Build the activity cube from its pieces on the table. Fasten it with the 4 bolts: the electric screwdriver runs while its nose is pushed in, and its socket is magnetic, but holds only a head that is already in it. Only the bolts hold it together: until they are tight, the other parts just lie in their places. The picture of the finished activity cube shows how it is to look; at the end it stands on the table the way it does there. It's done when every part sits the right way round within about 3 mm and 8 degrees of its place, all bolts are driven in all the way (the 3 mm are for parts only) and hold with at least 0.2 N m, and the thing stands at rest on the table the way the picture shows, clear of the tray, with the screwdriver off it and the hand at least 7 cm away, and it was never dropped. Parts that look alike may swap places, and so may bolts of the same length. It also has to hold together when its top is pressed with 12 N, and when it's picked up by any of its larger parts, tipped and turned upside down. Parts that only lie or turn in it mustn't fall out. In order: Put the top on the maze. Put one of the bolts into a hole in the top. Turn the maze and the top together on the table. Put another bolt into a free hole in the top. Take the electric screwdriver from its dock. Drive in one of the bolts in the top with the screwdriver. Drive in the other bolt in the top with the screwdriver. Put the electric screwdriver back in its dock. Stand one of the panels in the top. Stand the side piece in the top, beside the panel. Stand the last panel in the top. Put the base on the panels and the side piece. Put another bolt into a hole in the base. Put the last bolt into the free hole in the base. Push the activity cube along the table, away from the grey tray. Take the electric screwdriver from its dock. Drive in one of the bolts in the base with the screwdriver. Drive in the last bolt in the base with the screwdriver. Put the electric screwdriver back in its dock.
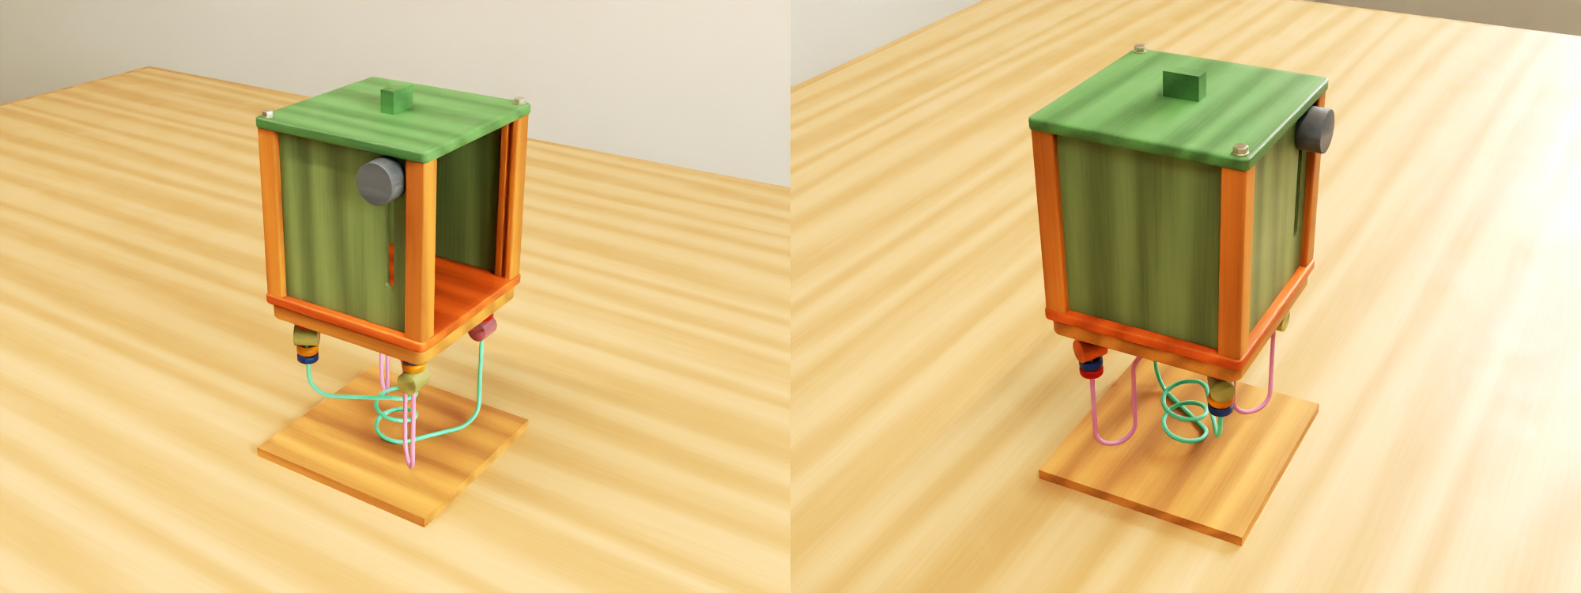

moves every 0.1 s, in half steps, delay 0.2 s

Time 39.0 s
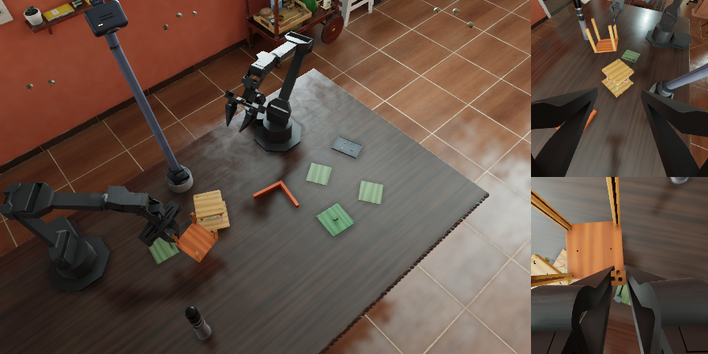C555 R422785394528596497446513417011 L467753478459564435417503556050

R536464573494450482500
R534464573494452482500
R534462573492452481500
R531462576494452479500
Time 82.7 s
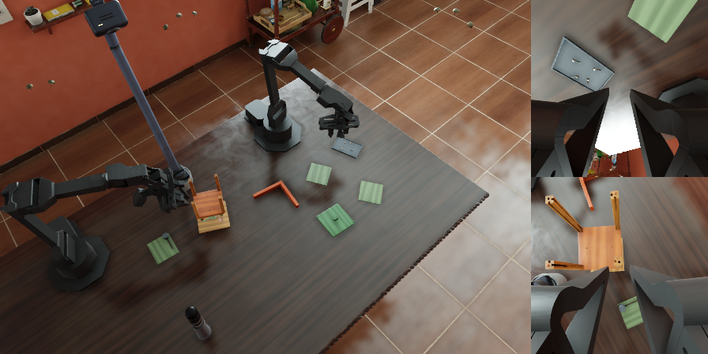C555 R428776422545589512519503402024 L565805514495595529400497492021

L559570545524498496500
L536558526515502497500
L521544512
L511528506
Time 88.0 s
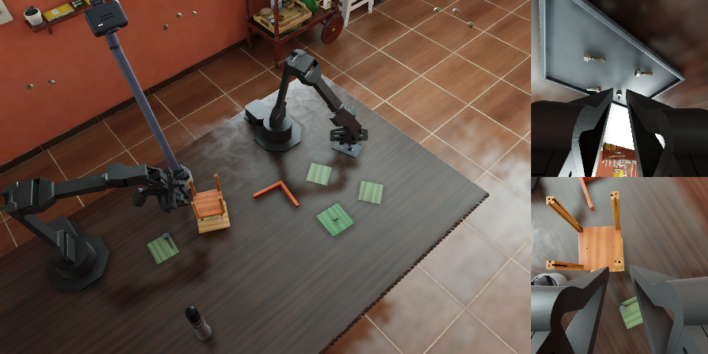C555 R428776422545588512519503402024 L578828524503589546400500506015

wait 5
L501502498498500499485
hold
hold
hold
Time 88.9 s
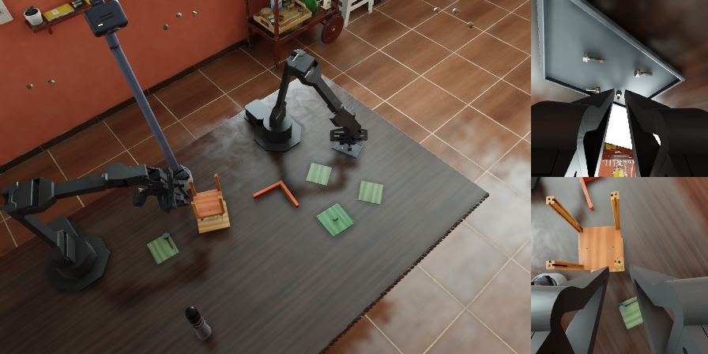C555 R428776422545588512519503402024 L577828524503589546400500506006

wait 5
R500476503502498494500
hold
hold
hold
R502476501 L507496498
L513482497497498495500
L517464495
L516448493
L516438490498500496500
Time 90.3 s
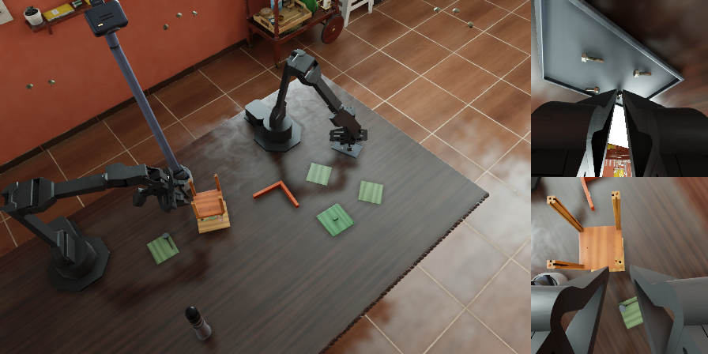C555 R428776423545589512520504402024 L578828524503589546400500506006

L513442490
L512454492
L511466493
hold
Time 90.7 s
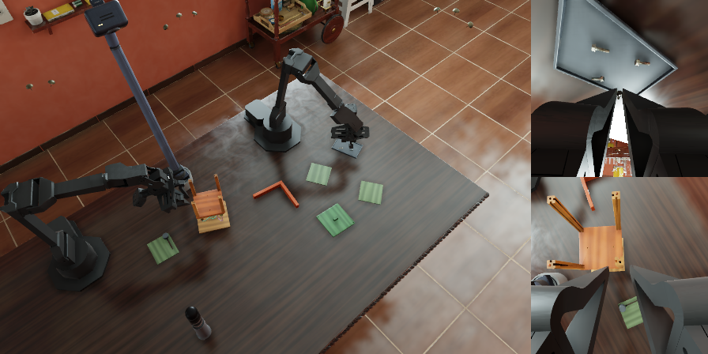C555 R428776423545588512520504402024 L578822524502589546400499506006

hold
hold
hold
hold
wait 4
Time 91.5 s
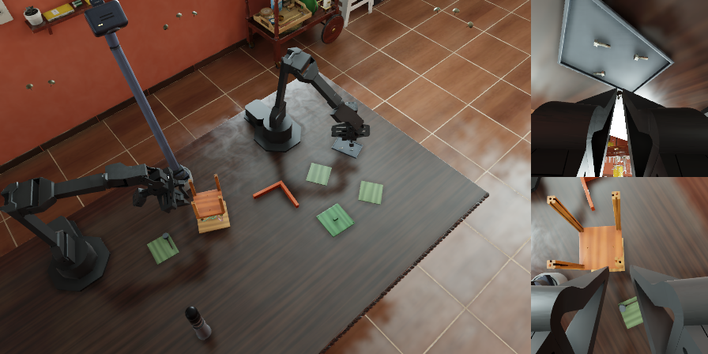C555 R428776423545588512520504402024 L578820524502589546400499506006

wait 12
L509482492
L499480479496502492500
L485478462495504491500
L464472433488506486500
L443470411483508483500
L426466394475508483500
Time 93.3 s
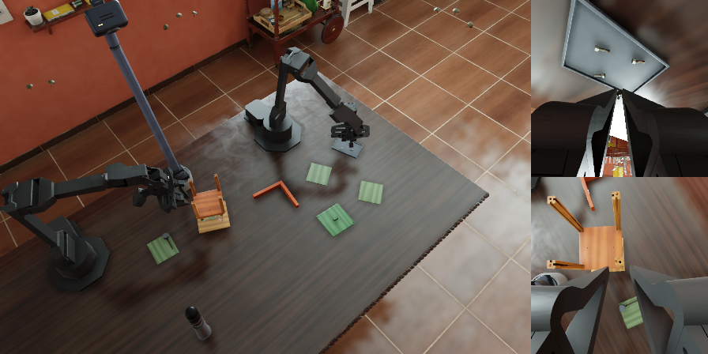C555 R428776423545588512520504402024 L577819521504589546400501506006

L410464389470506483500
L393462393467504484500
L381462402463502486500
L374464414462502490500
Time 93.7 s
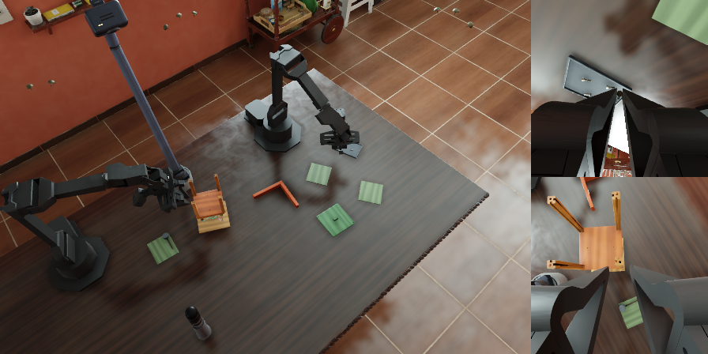C555 R428776423545588512520504402024 L563815503513594533401511508006

L370468426461502494500
L367470439462500500500
L361470450463500504500
L356470461462502508500
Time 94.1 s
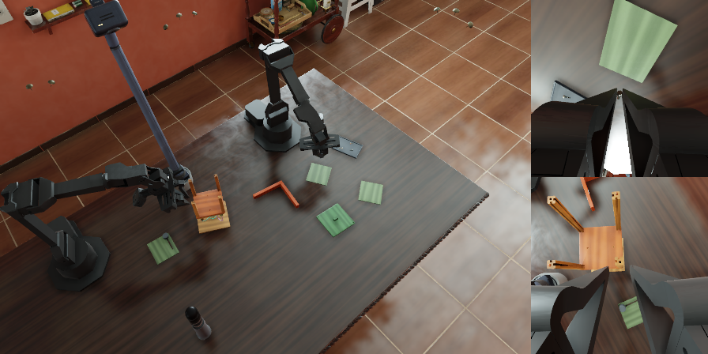C555 R428776423545588512520504402024 L543811491517598514402516506006

L352470470463504511500
L350472476463504514500
L350474476463504514500
L351468468463502511500
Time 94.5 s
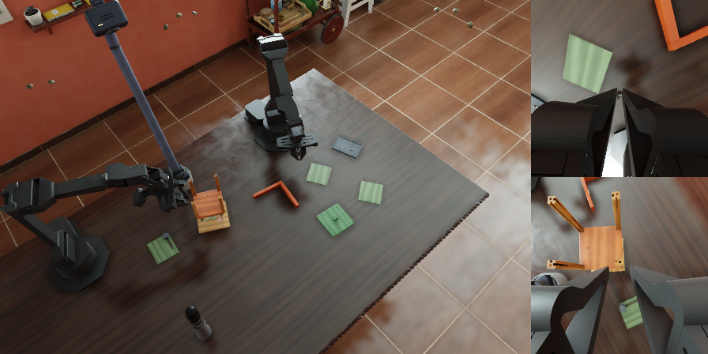C555 R428776423545588512520504402024 L520807486512599496401512503006

L357462457461500507500
L365462448463500504500
L371460440462498503500
L371458434462498503500
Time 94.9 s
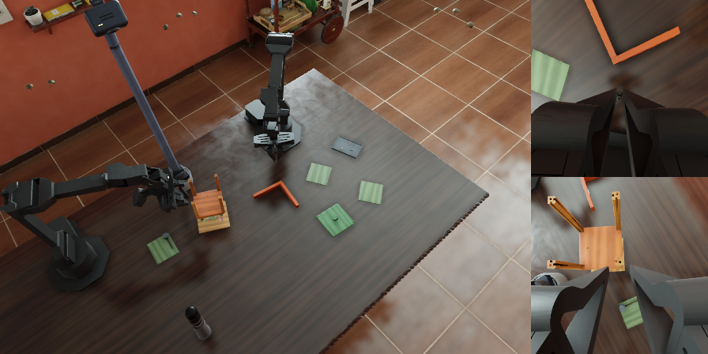C555 R428776423545588512520504402024 L498803481508597478400508500006

L369456433461498504500
L365454432462500506500
L365452432462500506500
L365452432462500506500
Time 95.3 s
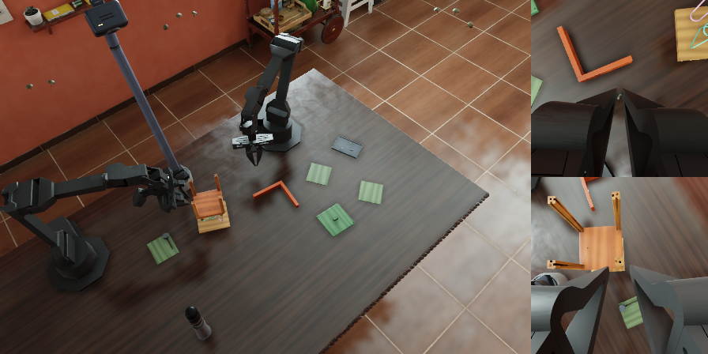C555 R428776423545588512520504402024 L478799472508592461400506495006

L366452433462500506500
L365454432462498506500
L365456432461498504500
L372460433462498506500
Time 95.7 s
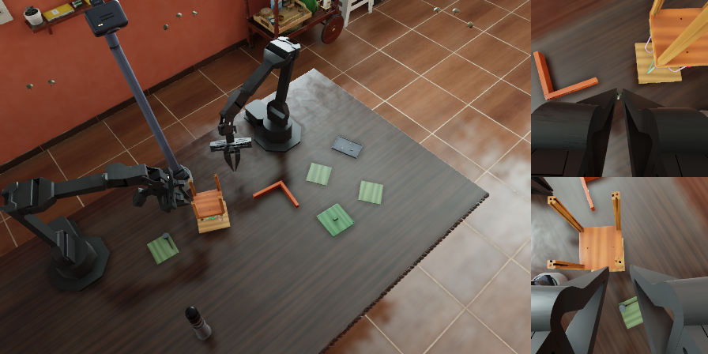C555 R428776423545588512520504402024 L461794464507584447400503492006

L387466437465496505500
L420482433472496506500
L456500431479494506500
L481512434
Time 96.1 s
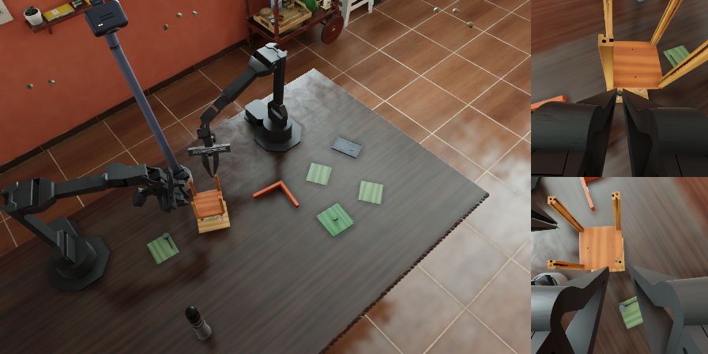C555 R428776423545588513520504402024 L441791453507573432401499489006

L495516442
L498514452
L493508464495500503500
L490500474
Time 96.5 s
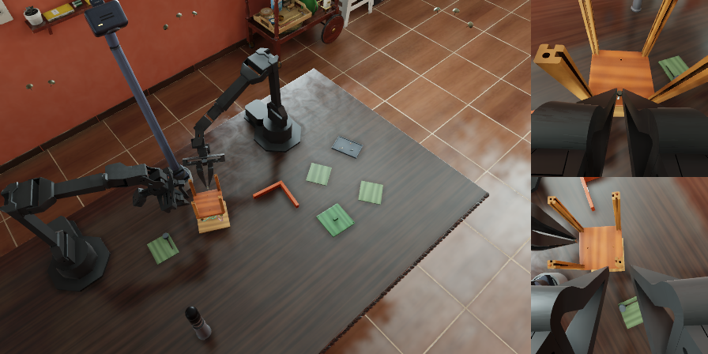C555 R428776423545588513520504402024 L439795446508570429401498487006

hold
hold
hold
hold
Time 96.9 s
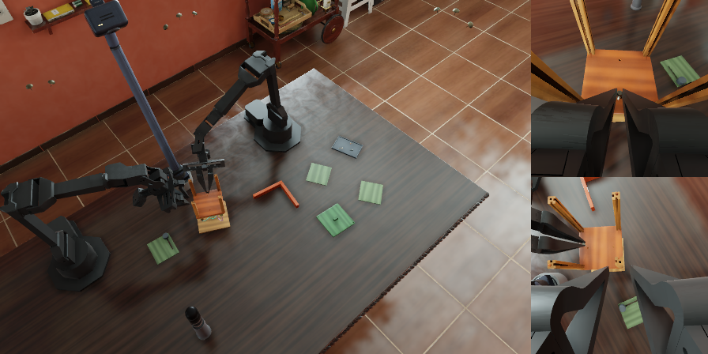C555 R428776423545588513520504402024 L439798443508570429401499488006

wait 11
L495482491
L489484491
L483486492
L482486493
hold
hold
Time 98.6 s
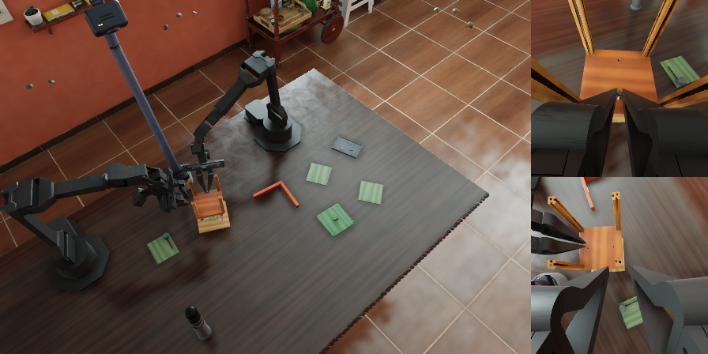C555 R428776423545588513520504402024 L438799443508570429401498487006

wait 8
L494484495
L502488494
L504492495
L505498497
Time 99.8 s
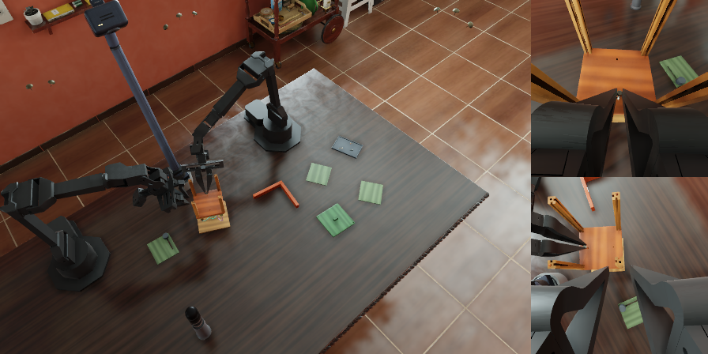C555 R428776423545588513520504402024 L438799443508570429401498487006

L505492491
L500486487
L500484484
L500484484
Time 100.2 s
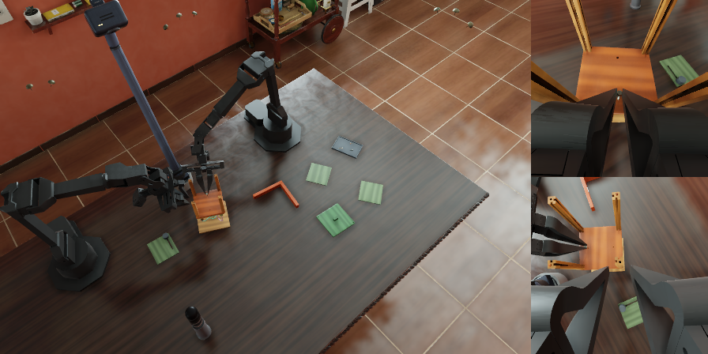C555 R428776423545588513520504402024 L438800443507570429401498488006

hold
hold
L498488493
L496496499
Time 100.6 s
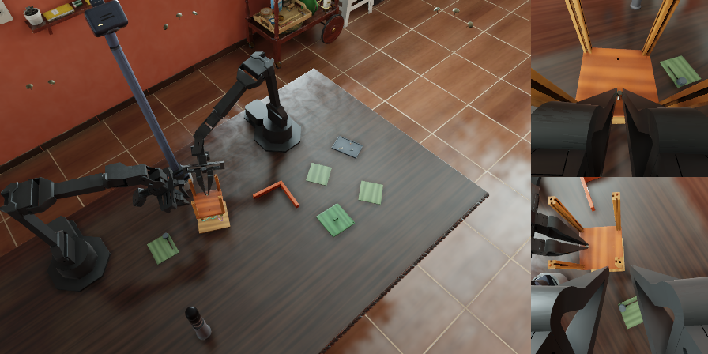C555 R428776423545588513520504402024 L438800442507570429401498488006

L494498501
hold
L495500503
hold
hold
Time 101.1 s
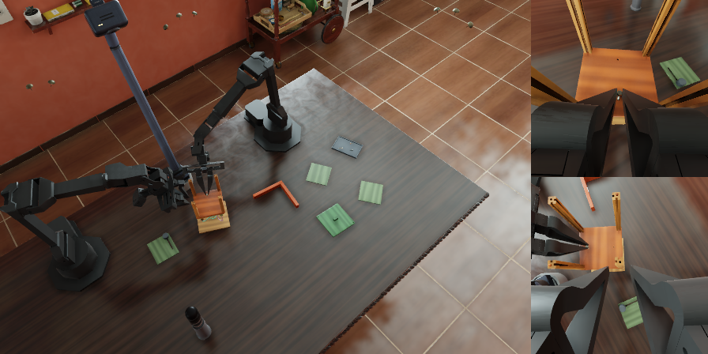C555 R428776423545588513520504402024 L438800442508569428401497487006

hold
hold
hold
hold
hold
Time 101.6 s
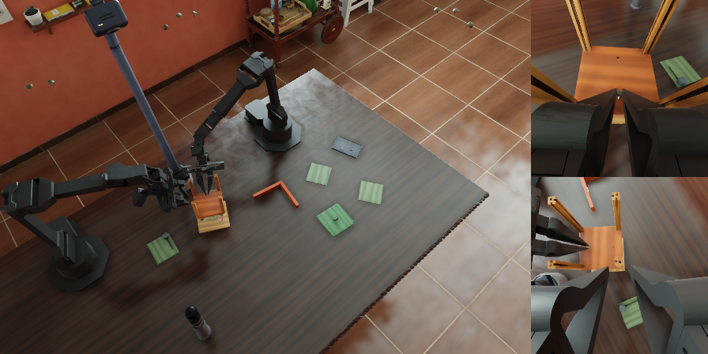C555 R428776423545588513520504402024 L438801442508569428401497487006

hold
hold
L496494502499502502515
L496494502499502502507
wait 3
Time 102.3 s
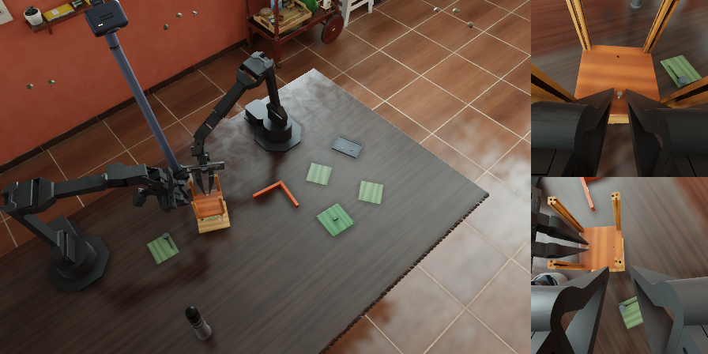C555 R428776423545588513520504402024 L438801442508569428401498487013

hold
hold
hold
hold
hold
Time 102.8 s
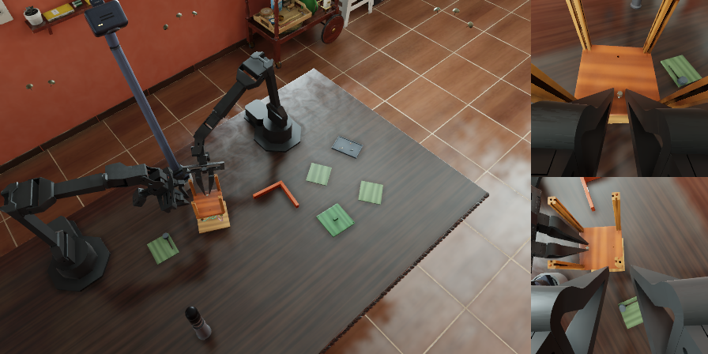C555 R428776423545588513520504402024 L438801442507569428401498487013

hold
hold
L494490501
L490476502496502505500
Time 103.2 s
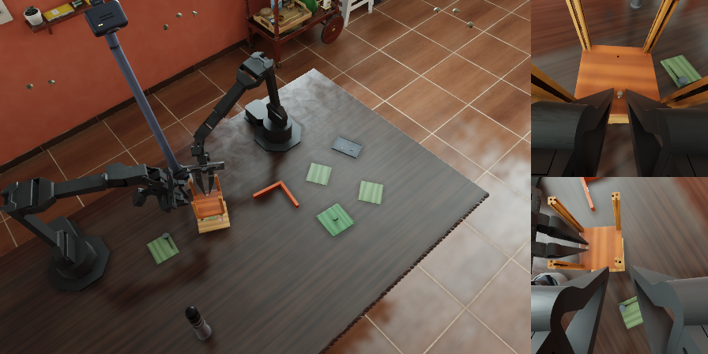C555 R428776423545588513520504402024 L438801442507569428401498487013

L485460506495502506500
L484452520495504506500
L482446535
L486442543
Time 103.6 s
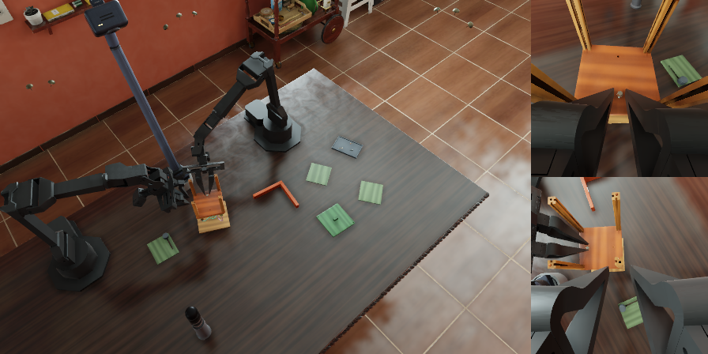C555 R428776423545588513520504402024 L438801442508569428401498487013

L494448546
L501454540496500502500
L506460528
L505466517
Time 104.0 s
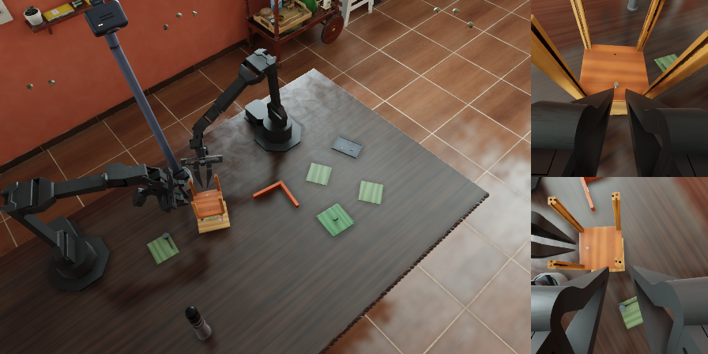C555 R428776423545588513520504402024 L436796448506569428401497489013

hold
hold
hold
hold
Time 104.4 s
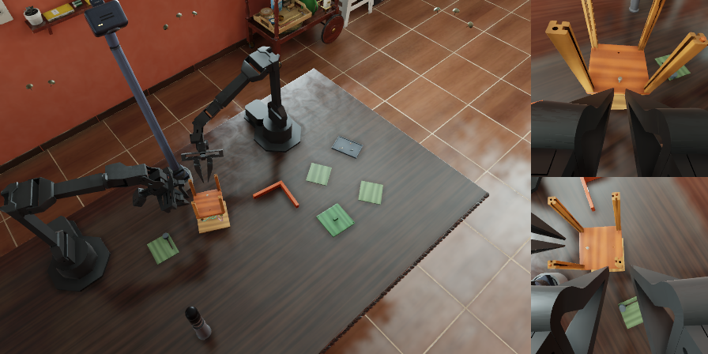C555 R428776423545588513520504402024 L437794451507569428401497488013

hold
hold
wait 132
R502480501502500494505 L497478500496500505503
R493480505502498494500 L510476498499500507500
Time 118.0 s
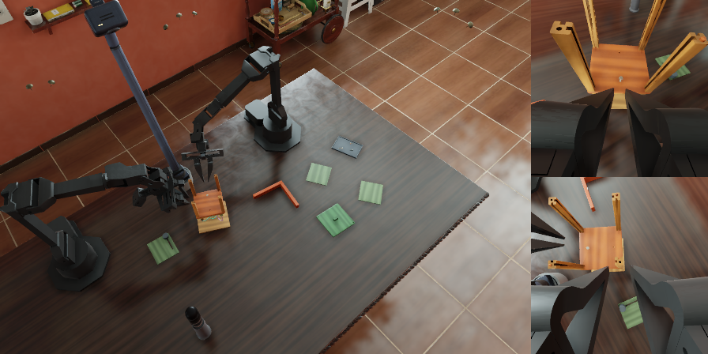C555 R428776423545588513520504402024 L437794452507569428401497488013

R481482511503494493504 L529472493504496511507
R458472517505490484500 L551460495509498518500
R433452526509484473508 L570448500513500528506
R412436527512480463500 L571434508511506537500
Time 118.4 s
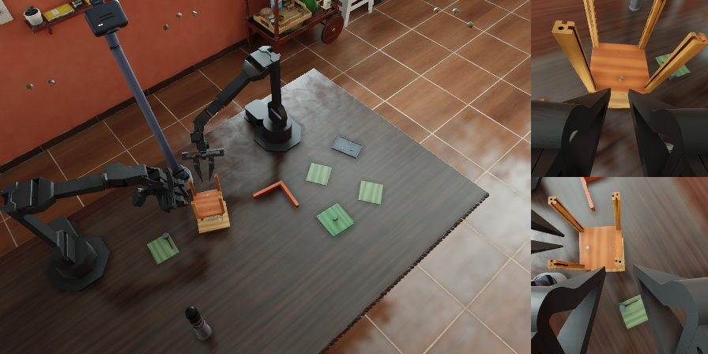C555 R428776423545588513520504402032 L438793452506570429401496488023

R399430524515478456507 L564424510505508545504
R395438516516480454500 L548420498494508546500
R397448507516480454503 L538420479481506546500
R412460501514484460500 L529420454471502543500
